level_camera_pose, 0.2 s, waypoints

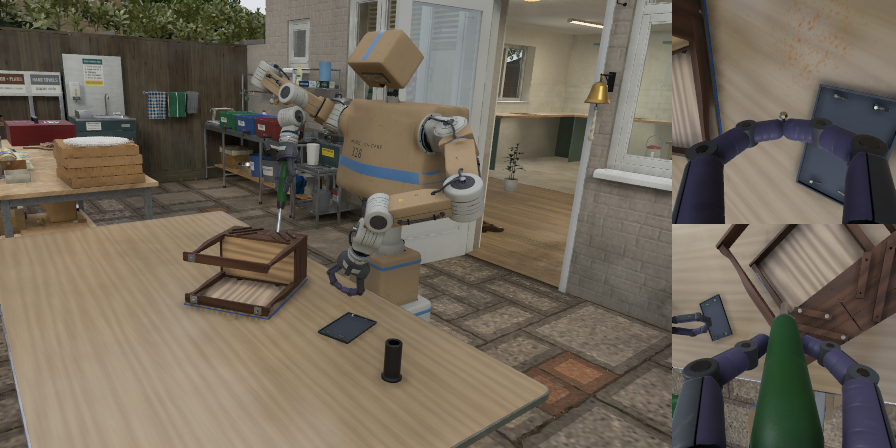R -153 340 1553, -6 90 -43, -52 33 78, 23, tips 0 -19 145, 0 20 146. L 34 568 1310, -26 85 45, 85 43 -31, 0, tips 0 7 130, 0 -7 130. Base. Camera 654, 1 28 96, 100 -4 0
R462585638494590457448533578023t500500500i500500500 L508642578474585545585543469000t500500500i500500500 B500500500

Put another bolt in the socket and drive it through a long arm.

R468587635497586449435537567008t500528486i500460477 L507641578470582549591540487000t500490493i500516489
